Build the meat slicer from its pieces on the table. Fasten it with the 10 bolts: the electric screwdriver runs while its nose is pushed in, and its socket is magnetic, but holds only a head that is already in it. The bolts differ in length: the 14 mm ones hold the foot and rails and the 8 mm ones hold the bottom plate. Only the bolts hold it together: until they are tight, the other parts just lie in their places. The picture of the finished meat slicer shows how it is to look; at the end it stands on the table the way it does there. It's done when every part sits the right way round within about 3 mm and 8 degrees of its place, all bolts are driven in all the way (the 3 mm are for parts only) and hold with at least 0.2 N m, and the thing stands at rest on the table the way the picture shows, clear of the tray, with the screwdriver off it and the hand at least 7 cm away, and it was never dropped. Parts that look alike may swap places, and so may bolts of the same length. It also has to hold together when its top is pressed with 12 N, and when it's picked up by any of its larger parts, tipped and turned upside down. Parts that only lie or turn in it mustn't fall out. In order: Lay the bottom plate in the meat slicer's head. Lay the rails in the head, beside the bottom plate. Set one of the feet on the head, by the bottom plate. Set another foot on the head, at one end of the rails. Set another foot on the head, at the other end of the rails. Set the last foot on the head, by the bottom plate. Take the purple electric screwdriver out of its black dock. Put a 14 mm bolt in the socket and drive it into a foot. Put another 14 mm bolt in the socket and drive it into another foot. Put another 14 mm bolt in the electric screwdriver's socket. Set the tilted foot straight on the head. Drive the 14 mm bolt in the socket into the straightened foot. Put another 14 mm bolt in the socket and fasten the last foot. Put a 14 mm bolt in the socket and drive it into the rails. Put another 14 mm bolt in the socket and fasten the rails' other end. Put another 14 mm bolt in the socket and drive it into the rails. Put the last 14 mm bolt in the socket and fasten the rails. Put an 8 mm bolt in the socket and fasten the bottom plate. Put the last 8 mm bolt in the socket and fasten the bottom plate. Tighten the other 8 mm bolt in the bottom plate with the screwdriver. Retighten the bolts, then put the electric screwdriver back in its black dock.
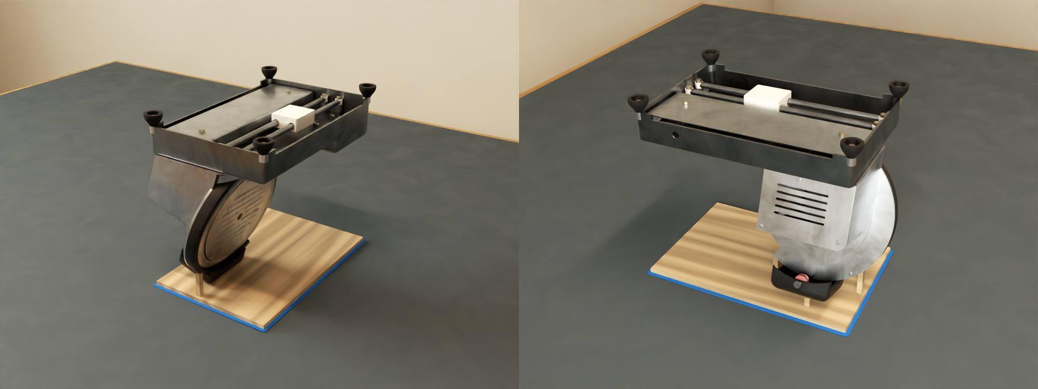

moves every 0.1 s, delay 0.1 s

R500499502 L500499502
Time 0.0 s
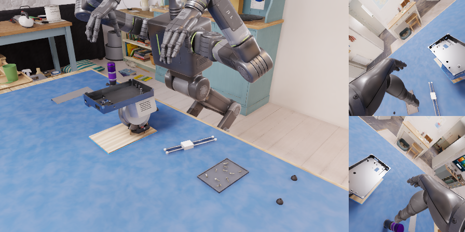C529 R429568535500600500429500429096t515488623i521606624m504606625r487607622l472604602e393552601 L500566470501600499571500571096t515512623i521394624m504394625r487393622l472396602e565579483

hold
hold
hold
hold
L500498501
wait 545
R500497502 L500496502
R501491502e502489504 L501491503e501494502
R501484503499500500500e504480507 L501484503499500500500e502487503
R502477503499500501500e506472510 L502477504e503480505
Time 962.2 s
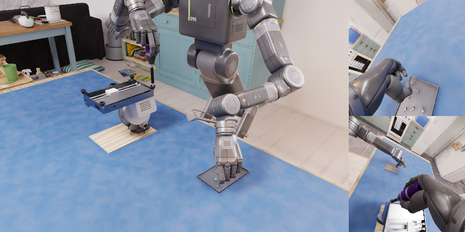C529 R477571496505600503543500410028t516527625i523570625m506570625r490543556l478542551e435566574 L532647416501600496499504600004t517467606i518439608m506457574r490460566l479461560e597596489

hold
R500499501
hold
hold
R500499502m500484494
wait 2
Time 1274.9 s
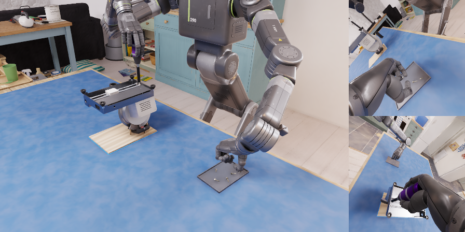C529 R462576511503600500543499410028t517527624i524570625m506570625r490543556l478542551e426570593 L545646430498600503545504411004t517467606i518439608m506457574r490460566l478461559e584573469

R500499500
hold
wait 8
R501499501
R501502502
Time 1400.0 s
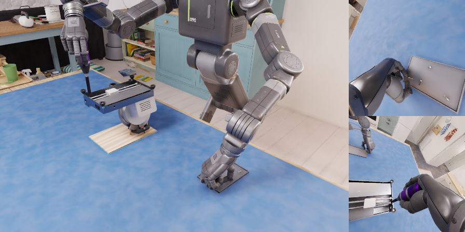C529 R422574480503600498518497402028t517526625i523570625m506569625r490543556l478542551e440563567 L534652416530596501595470506004t517467606i518439607m507456574r490459566l478461559e587580473

L508502503
L509499502e508497499
L509497502
L505493502500502503500i500500501
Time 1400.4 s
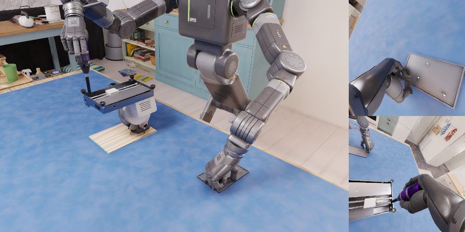C529 R422574480503600498518497402028t517526625i523570625m506569625r490543556l478542551e440563567 L537653416529596500595471506004t517467606i518439607m507456574r490459566l478461559e589580474

Rt501532488 L501488503500505507500
L498485505501509513500
L498485505501514519500
L499488504501514520500
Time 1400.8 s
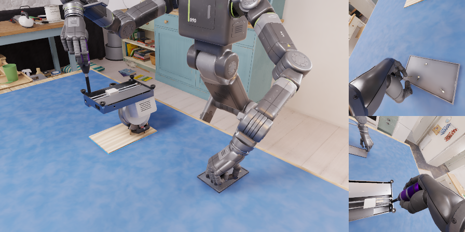C529 R422574480503600498518497402028t516526625i523570625m506569625r490543556l478542551e440563567 L536649417517598499598483497004t517467606i518439608m507456574r490459566l478461559e594579474

Rm500483492 L499490504501512518500
L498493503501508511500
L499497502500503505500
Rt502532488
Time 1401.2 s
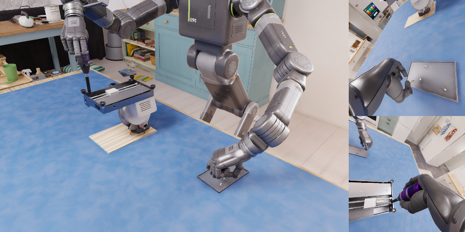C529 R422574480503600498518497402028t516526625i523570625m506569625r490543556l478542551e440563567 L535647418497600499598503483004t517467606i518439608m507456574r490459566l478461559e595581475

hold
hold
hold
hold
hold
L500498502
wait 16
Rt503532488
hold
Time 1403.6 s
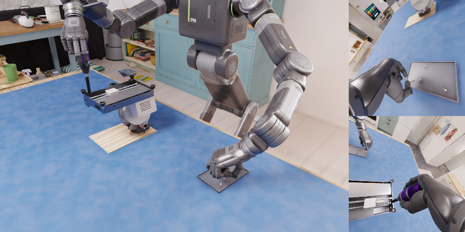C529 R422574480503600498518497402028t516526625i523570625m506569625r490543556l478542551e440563567 L535647418496600499598504483004t517467606i518439608m507456574r490459566l478461559e596581475

hold
Rt502532488
Rm500484493
hold
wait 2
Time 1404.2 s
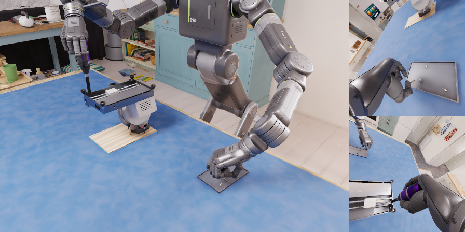C529 R422574480503600498518497402028t517526625i523570625m506569625r490543556l478542551e440563567 L535647418496600499598504483004t517467606i518439608m507456574r490459566l478461559e596581475

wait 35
Ri499484495
hold
Ri498484495 L500499501
L500502501
L499505501500499500500
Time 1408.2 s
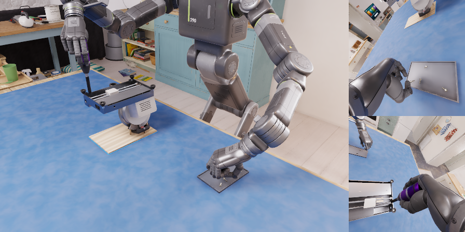C529 R422574480503600498518497402028t517526625i524570625m506569625r490543556l478542551e440563567 L535647418496600499598504483004t517467606i518439608m507456574r490459566l478461559e595581475

L498509501500498500500
L498512500500498499500
L499512500500498499500
L499511500500498500500
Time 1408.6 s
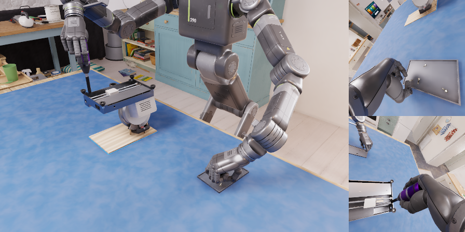C529 R422574480503600498518497402028t517526625i524570625m506569625r490543556l478542551e440563567 L534651417497600499599503485004t517467606i518439608m507456574r490459566l478461559e593583476

L500509501
L500506502
L500503501
L500503502
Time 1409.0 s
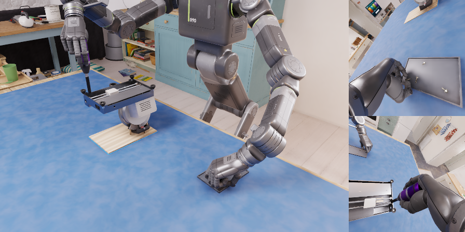C529 R422574480503600498518497402028t517526625i524570625m506569625r490543556l478542551e440563567 L534655417496600500599504487004t517467606i518439608m507456574r490459566l478461559e590584476

L500503502
L500503502
hold
Lt500501502
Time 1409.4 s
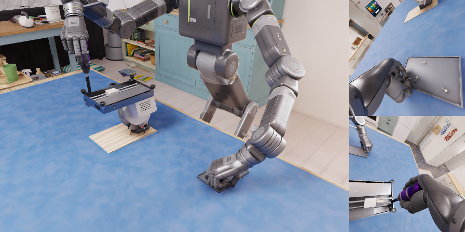C529 R422574480503600498518497402028t517526625i524570625m506569625r490543556l478542551e440563567 L534656417496600499599503487003t517466605i518439608m507456574r490459566l478461559e590584476

Li500502499
Lt500500501
Lt500497500i500504498m500500498r500500498l501500499
Lt501496499i501505498m500500497r500500497l501500497
Lt500496499i501505498m500500497r500500497
Lt500497500m500500497r500500497l501500497
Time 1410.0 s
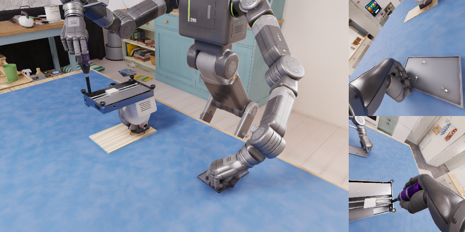C529 R422574480503600498518497402028t517526625i524570625m506569625r490543556l478542551e440563567 L534656417497600499599503487000t518463604i519444606m507456571r490459564l479461557e589584476

Lm500500497r500500497l500500498
Lt500498501i500501500m500500497r500500497l500500498
Li500502500m500500497r500500497l500500498
Lt500498500m500500497l500499498
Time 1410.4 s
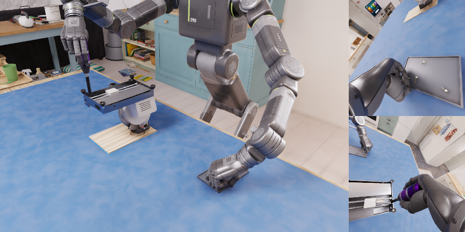C529 R422574480503600498518497402028t517526625i524570625m506569625r490543556l478542551e440563567 L534656417497600499599503487000t518460604i519446606m507456568r490459560l479461554e589584476

Lt500497499i500503499m500500497r500499497l500499498
Li501504499m500500497
Ll500499499
Lt500496499m500499498r500499499l500499499
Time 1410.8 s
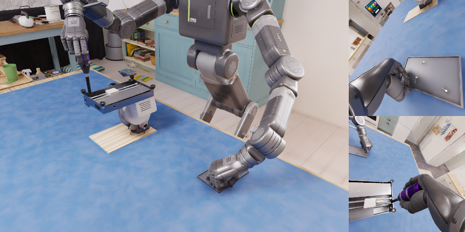C529 R422574480503600498518497402028t517526625i524570625m506569625r490543556l478542551e440563567 L534656417497600499599503487000t518460604i519447606m507456564r490459557l479460552e589584476

hold
Li500504498r499499499l500499499
Lr499499499
hold
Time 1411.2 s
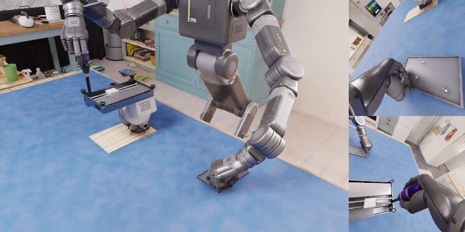C529 R422574480503600498518497402028t517526625i524570625m506569625r490543556l478542551e440563567 L534656417497600499599503487000t518460604i519447607m507455563r490458556l478458551e589584476

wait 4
Rt503532488 L500500502t500497499
L500498502i500503498
L500496502t500499500i500502499m500500501l500500501
Rt502532488 L500494502m500501502r500500502l501501502
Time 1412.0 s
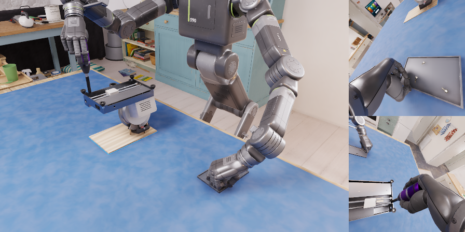C529 R422574480503600498518497402028t517526625i524570625m506569625r490543556l478542551e440563567 L534656417497600499599503487000t518460605i519447607m507455563r490457556l478458551e589584476

L501488502m500501503r500501502
L501483502r500501502l501501502
L501481501m500500502
L500483501r500500501
